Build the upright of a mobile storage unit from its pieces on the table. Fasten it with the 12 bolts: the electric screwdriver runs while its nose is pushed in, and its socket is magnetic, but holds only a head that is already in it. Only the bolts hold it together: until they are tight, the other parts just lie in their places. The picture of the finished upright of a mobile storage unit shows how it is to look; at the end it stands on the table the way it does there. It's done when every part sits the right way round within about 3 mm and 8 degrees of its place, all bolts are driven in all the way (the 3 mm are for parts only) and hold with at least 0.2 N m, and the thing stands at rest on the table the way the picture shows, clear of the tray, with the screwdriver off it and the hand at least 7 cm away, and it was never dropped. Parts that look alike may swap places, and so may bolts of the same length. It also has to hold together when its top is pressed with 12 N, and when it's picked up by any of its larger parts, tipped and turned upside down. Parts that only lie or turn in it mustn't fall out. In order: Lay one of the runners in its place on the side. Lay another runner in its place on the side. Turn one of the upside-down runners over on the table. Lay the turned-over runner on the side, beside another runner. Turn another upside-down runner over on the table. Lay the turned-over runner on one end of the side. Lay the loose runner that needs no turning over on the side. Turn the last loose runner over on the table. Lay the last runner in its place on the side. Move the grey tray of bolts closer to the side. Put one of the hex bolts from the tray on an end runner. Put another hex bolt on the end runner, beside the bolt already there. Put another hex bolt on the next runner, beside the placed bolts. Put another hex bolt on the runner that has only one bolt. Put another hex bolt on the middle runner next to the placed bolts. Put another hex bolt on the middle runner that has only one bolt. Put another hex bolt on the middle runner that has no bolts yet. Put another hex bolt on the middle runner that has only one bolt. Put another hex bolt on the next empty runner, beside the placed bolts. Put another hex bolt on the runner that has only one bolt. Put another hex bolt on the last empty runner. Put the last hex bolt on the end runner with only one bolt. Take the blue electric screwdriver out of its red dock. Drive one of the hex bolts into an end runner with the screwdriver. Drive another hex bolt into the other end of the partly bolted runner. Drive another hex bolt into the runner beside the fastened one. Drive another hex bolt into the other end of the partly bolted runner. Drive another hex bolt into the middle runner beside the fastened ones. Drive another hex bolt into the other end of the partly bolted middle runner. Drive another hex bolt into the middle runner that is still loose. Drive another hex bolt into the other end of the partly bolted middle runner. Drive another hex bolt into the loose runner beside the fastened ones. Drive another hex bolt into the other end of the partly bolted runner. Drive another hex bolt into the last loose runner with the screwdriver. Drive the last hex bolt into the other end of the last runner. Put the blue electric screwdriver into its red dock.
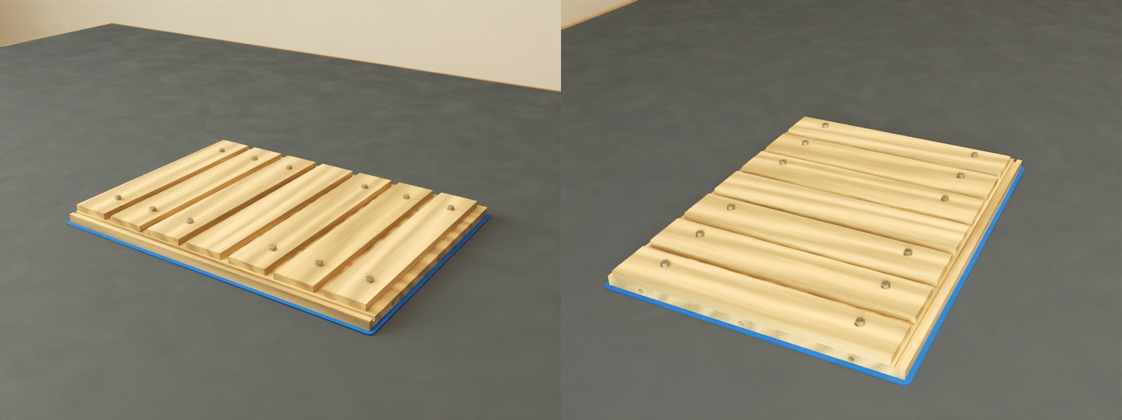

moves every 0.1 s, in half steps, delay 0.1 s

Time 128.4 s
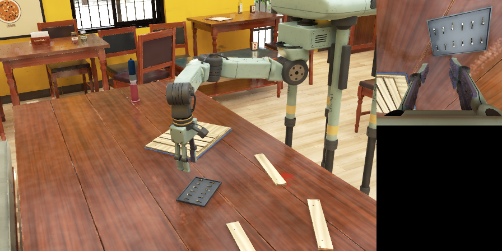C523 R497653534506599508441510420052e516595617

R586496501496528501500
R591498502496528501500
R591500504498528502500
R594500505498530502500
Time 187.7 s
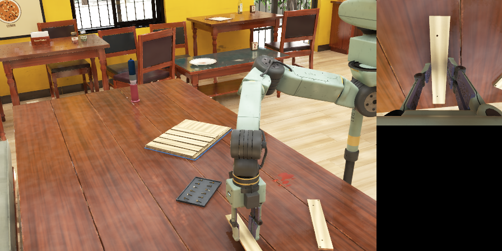C523 R529658454499600500595501531035e556581541

R496484583502452498500
R499494595502444498500
R498500599503440497500
R495500597503442497500
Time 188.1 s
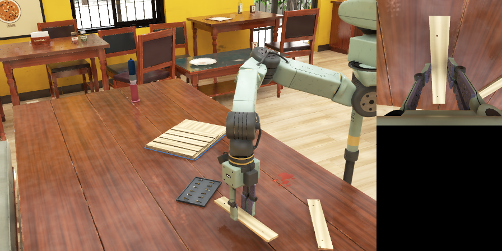C523 R529655472500600500577500564035e556579560

R494502602503440497500
R496500601502440498500e516510591
R497498603502442500500
R495496604502442500500
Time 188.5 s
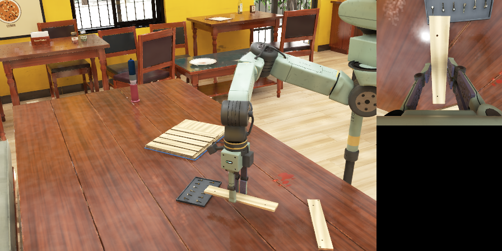C523 R528655494501600502541498591035e560580580

R497496603504440499500
R496500601504440499500
R496502599504440499500
R496502601504440499500
